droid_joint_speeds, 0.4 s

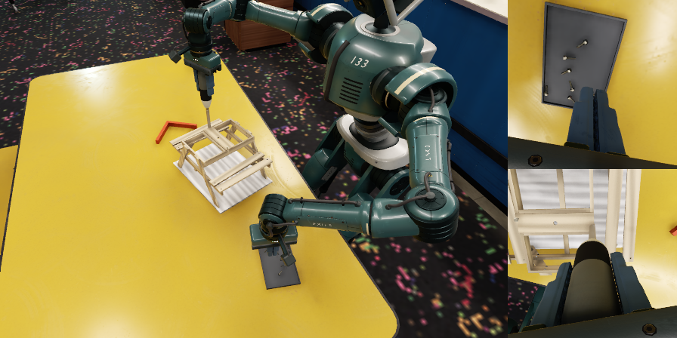R joints 101 46 -86 98 99 -100 24, 467 -209 318, 1 0 -100, 50 -87 0, 36. L joints 84 57 -104 98 92 -69 116, 442 275 94, -6 -12 -99, 97 -24 -3, 2. Torso joints 409. Base. Camera 667 712 885, -26 -66 -70, -93 37 0

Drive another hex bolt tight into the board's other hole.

[-0.02, 0.01, -0.01, 0.02, -0.02, 0.02, 0.01, 1.00, 0.20, 0.11, 0.36, -0.12, 0.82, -0.50, -0.66, 1.00, 0.010, 0.000, 0.000, 0.000]
